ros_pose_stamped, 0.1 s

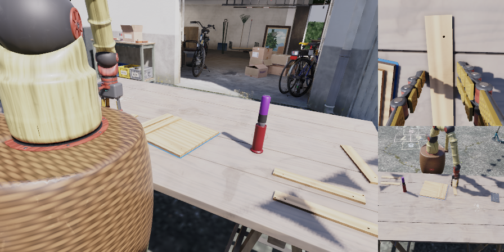R 462 301 21, 0 0 -100, -7 100 0, 52. Base. Camera -222 -411 437, 82 41 -41, 46 -89 4
pose: {position: {x: 0.4624, y: 0.3013, z: 0.0209}, orientation: {x: -0.035, y: 0.999, z: -0.001, w: 0.000}}
gripper: {position: 0.0520}
base: {forward: 0.0000, left: 0.0000, turn_left: 0.000}

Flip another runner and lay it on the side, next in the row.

pose: {position: {x: 0.4627, y: 0.3013, z: 0.0242}, orientation: {x: -0.035, y: 0.999, z: -0.001, w: 0.000}}
gripper: {position: 0.0310}
